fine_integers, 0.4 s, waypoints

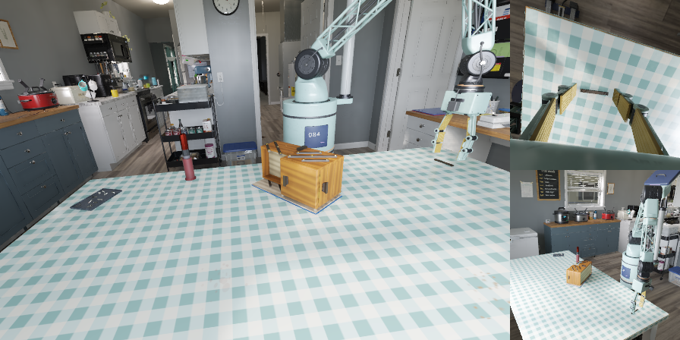R 450 465 53, 1 -6 -100, 99 14 0, 95. Base. Camera 1327 -423 430, -92 7 -39, 10 99 -6
45019,46523,5267,20224,23352,-630,9482,0,0,0

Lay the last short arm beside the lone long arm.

45015,46628,2499,20129,23422,-671,9483,-1,15,0
